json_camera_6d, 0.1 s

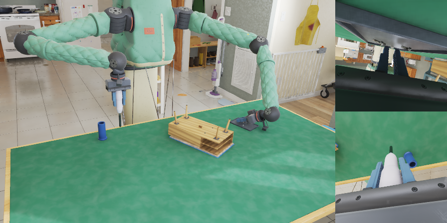R -236 -41 1362, -3 91 42, -89 16 -42, 35. L 437 51 1703, -68 18 71, -65 30 -70, 12. Base. Camera 766, 2 -91 -42
{"right": {"position": [-0.236, -0.041, 1.362], "rotation": [0.448, 0.385, -0.807, -0.894, 0.165, -0.418], "gripper": 0.035}, "left": {"position": [0.437, 0.051, 1.703], "rotation": [0.335, 0.938, 0.087, -0.653, 0.298, -0.696], "gripper": 0.012}, "base": [0.000, 0.000, 0.000]}

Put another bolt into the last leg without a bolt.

{"right": {"position": [-0.236, -0.042, 1.362], "rotation": [0.448, 0.385, -0.807, -0.893, 0.164, -0.418], "gripper": 0.000}, "left": {"position": [0.437, 0.054, 1.705], "rotation": [0.334, 0.939, 0.087, -0.660, 0.298, -0.690], "gripper": 0.012}, "base": [0.000, 0.000, 0.000]}
